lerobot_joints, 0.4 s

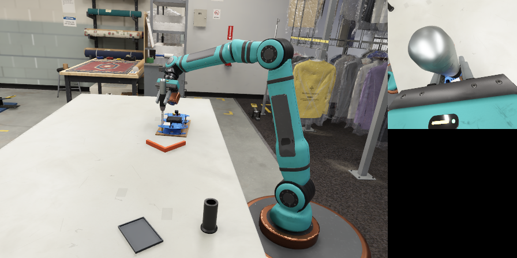R joints 47 13 94 43 92 65, 626 -384 173, 34 64 -69, 88 -47 0, 32. Base. Camera 688 991 534, -16 -93 -34, -99 15 5
{"j1.pos": 47.1, "j2.pos": 13.2, "j3.pos": 93.9, "j4.pos": 43.5, "j5.pos": 91.7, "j6.pos": 64.6, "grip.pos": 29, "forward.pos": 0.0, "left.pos": 0.0, "turn_left.pos": 0.0}

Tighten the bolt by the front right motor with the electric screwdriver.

{"j1.pos": 49.7, "j2.pos": 8.9, "j3.pos": 97.2, "j4.pos": 43.5, "j5.pos": 93.6, "j6.pos": 64.4, "grip.pos": 0, "forward.pos": 0.0, "left.pos": 0.0, "turn_left.pos": 0.0}
